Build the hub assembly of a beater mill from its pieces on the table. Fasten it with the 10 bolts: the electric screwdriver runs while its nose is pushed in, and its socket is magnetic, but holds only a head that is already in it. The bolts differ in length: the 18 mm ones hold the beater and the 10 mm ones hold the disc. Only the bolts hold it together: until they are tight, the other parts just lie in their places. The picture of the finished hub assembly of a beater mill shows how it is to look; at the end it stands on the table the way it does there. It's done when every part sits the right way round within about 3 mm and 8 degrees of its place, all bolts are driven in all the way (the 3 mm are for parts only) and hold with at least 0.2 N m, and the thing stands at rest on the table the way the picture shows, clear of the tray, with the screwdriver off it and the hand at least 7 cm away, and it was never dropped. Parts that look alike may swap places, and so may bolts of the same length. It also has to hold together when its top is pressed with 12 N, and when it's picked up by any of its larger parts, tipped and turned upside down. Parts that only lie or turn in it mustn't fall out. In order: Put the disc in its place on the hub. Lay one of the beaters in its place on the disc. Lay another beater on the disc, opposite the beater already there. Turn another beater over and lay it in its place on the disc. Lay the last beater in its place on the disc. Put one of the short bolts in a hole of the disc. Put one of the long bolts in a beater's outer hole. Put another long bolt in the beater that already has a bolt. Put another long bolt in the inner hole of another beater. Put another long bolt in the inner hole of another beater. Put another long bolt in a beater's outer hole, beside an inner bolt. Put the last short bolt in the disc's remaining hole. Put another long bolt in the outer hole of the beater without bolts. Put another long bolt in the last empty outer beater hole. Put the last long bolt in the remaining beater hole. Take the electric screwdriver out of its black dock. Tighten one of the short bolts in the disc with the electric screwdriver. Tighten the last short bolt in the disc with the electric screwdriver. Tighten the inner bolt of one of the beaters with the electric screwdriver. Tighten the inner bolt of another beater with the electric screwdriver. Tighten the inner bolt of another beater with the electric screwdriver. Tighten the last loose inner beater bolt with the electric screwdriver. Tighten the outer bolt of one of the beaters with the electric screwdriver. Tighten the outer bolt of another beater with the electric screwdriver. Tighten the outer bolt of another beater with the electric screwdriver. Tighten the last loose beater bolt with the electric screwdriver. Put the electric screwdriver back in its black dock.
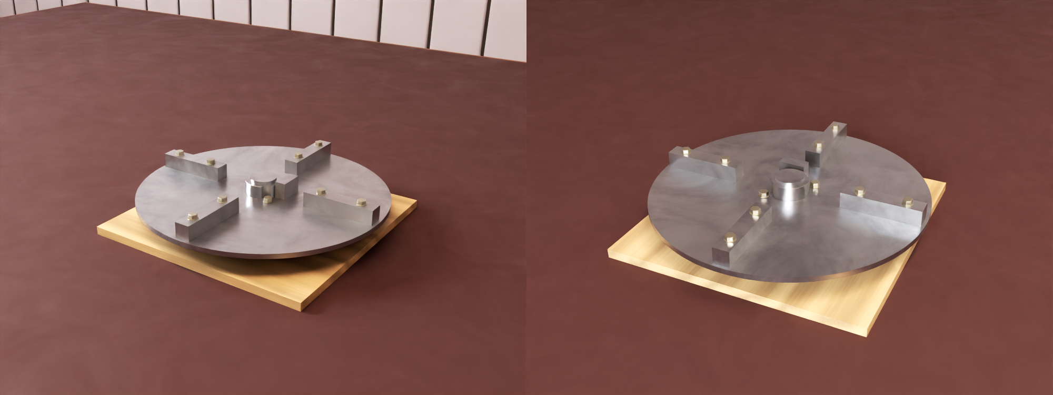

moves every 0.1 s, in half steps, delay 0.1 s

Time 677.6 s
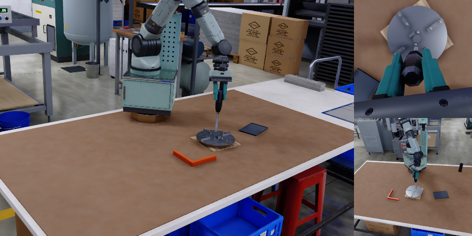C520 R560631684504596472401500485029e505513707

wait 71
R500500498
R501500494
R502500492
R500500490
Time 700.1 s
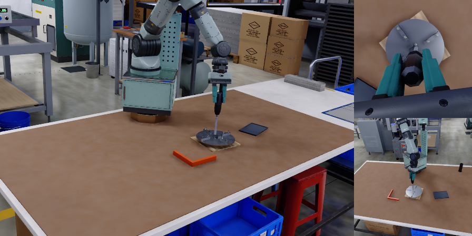C520 R558632675504596472401500485029e503514703

R502500492
R500502490
R500502490
R502504492
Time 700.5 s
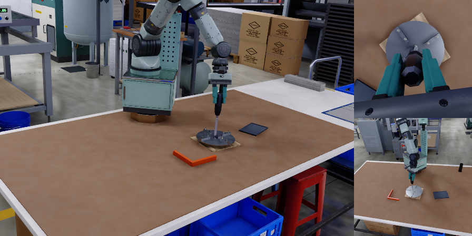C520 R558632674504596472401500485029e503514702

R501504496
R500504498
R500504500
hold
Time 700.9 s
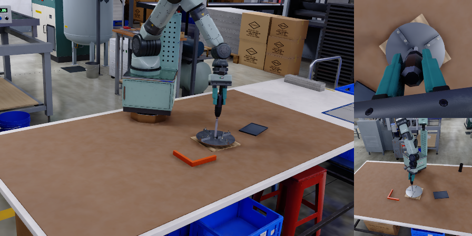C520 R558633673504596472401500485029e504515701

R500502500
hold
R500502500
R500502500
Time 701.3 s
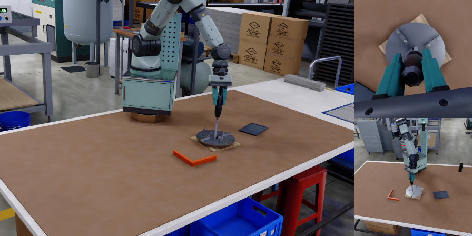C520 R559634673504596472401500485029e504516701

R500502500
hold
R500500500
hold
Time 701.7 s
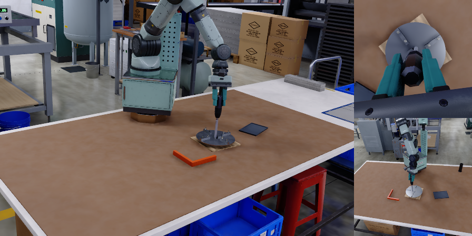C520 R559634673504596472401500485029e504516701

hold
hold
hold
hold
